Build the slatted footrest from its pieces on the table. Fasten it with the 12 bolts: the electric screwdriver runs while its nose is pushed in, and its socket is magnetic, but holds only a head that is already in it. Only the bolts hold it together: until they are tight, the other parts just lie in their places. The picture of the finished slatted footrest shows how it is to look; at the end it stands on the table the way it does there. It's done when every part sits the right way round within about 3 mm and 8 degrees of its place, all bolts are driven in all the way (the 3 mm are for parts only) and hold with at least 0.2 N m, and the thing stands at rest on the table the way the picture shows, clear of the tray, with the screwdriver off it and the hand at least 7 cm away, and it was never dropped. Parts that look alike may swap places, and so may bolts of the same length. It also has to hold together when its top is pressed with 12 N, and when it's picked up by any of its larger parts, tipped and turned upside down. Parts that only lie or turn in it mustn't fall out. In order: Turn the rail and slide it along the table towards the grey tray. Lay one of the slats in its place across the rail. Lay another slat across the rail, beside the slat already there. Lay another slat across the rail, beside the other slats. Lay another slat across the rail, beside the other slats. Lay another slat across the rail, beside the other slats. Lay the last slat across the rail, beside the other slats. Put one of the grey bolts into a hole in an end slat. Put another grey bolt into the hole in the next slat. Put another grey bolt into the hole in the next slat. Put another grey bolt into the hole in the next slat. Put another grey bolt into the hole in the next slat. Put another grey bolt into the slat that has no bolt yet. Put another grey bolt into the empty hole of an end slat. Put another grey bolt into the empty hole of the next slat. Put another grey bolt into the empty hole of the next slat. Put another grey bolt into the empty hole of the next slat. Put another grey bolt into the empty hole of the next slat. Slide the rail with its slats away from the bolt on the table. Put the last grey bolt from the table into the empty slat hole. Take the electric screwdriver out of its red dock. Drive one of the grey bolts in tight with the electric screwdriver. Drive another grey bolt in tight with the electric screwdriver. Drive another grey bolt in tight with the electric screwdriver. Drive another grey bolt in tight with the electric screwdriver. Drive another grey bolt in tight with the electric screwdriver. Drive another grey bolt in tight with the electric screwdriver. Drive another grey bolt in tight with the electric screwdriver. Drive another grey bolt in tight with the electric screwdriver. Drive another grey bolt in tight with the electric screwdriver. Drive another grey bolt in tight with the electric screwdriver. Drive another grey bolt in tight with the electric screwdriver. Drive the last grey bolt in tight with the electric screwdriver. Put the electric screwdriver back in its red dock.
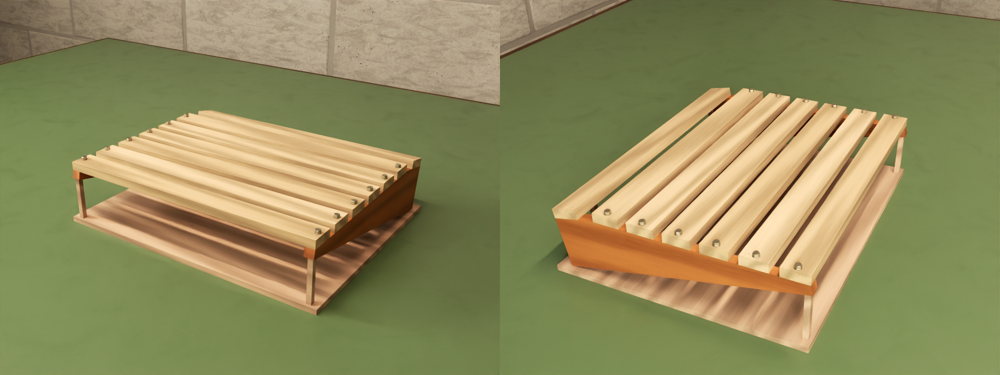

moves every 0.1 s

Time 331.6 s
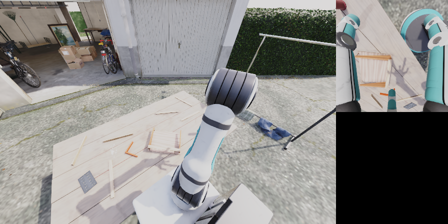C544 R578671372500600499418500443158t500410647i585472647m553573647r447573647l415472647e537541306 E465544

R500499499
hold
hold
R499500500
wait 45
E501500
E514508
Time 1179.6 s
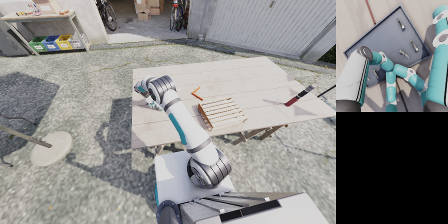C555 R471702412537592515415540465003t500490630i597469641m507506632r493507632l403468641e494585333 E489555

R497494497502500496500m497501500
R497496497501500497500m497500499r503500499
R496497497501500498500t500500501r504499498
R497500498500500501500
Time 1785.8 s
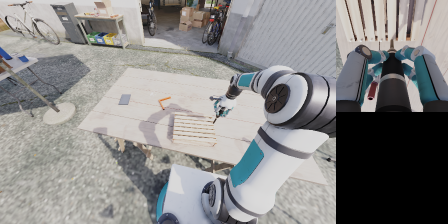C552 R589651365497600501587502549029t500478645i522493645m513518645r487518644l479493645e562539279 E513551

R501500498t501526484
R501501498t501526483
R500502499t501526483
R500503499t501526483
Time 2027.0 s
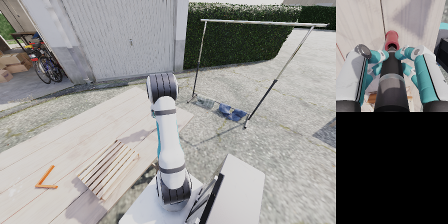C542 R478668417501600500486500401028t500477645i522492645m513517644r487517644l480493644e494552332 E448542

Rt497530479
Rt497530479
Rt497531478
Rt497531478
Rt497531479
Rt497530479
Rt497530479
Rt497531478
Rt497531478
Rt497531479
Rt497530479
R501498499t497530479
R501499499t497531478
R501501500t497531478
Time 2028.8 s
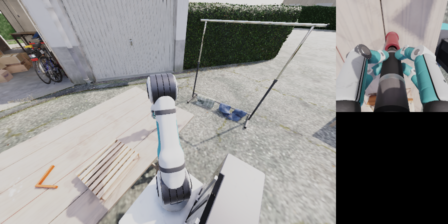C542 R479670418501600500486500401028t500477645i522492645m513517644r487517644l480493644e494553333 E448542

R501504499t497531478
R501503499t497531478
R500502498t497531478
R500501498t497531479
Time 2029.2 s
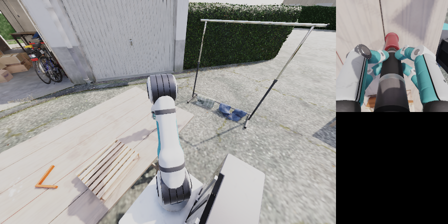C542 R479672418501600500486500401028t500477645i522492645m513517644r487517644l480493644e494554334 E448542

R500501499t497531479
R500501499t497531479
Rt497531479
Rt497530479l539511466
R500498499t497530479
Rt497531479m481472477
Rt497531479
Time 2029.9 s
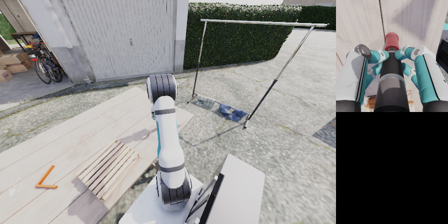C542 R479673418501600500486500401028t500477645i522492645m513517644r487517644l480493644e494554334 E448542

Rt497531479
Rt497530479
Rt497530479
Rt497531478m481472476
R501499499t499517491i479505489m490484490r512483488l523506486
Rt500500501i499500500m500499500r500499500l501500500
Rt500499500i501500500m500500501r499500500l499500500
R500500499m500501500
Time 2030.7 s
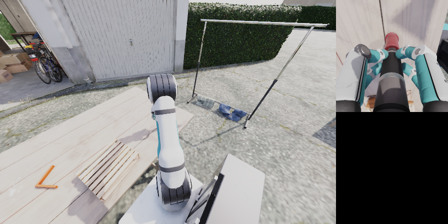C542 R479673418501600500486500401032t500475646i524491646m514519645r486518645l478492646e494554334 E448542

Rt500500498r500500499l500500499
Rt500500499i500500499m500500499
Rt500497499i503499499m502502499r498503499l497499499
Rt500497500m502503500r498503500
Ri503499500m502503500
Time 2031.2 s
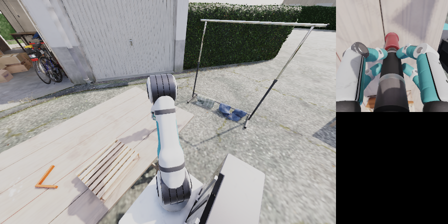C542 R478673418501600500486500401037t500472645i526491645m516521645r485520644l476491644e494554334 E448542

Ri502499501m502503501r498503501l497499501
Rt500495501i505499502m504505501r496506502l493498502
Rt500491501i509498501m506508501r494509502l490497502
Rt500488502i511497501m507510501r493511502l488497502
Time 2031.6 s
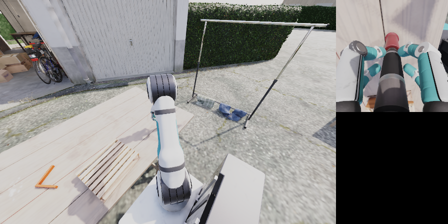C542 R479673418501600500486500401049t500467646i531490646m520526646r481526646l469490646e494554334 E448542

Rt500490501i509497501m506509501r494509501l490497501
hold
Ri503499500
hold
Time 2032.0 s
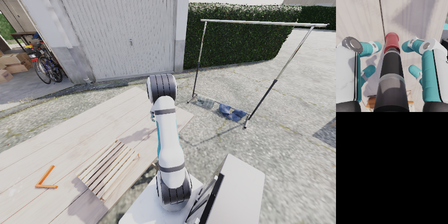C542 R479673418501600500486500401070t500457647i540487647m525535647r475534647l460487647e494554334 E448542

hold
R501496500t500497500i503499500m502502500r498503500l497499500
R500490500t500495500i505498500m503504500r497504500l495498500
R500481499
R500472498i503499500l497499500
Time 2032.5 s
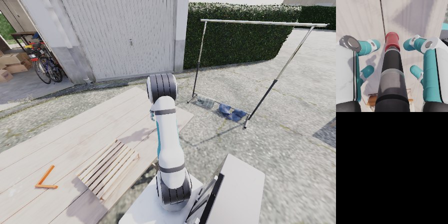C542 R478670418501600500486500401078t500453647i544485647m528538647r473538647l456485647e494553333 E448542

R500464499
R500460500
R500460500
R500463499
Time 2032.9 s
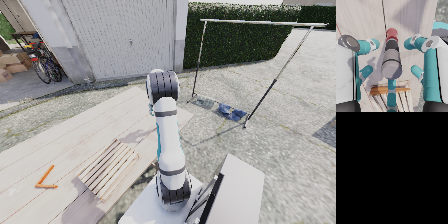C542 R478654418501600500486500401080t500452647i545485647m528538647r472538647l455485647e495549327 E448542

R500469499
R501478499
R501487499
hold
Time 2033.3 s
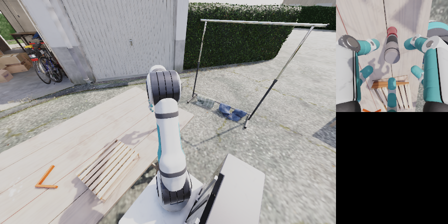C542 R478644418501600500486500401080t500452647i545485647m528538647r472538647l455485647e496547324 E448542

R500498499
hold
hold
hold
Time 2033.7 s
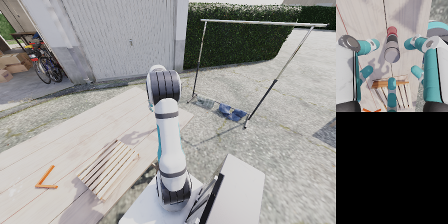C542 R478644418501600500486500401080t500452647i545485647m528538647r472538647l455485647e496547324 E448542

hold
hold
hold
hold
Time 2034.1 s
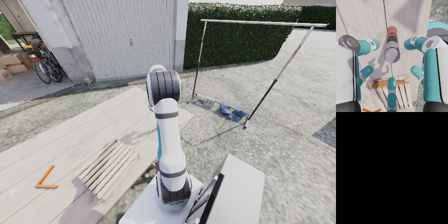C542 R478644418501600500486500401080t500452647i545485647m528538647r472538647l455485647e496547324 E448542

done
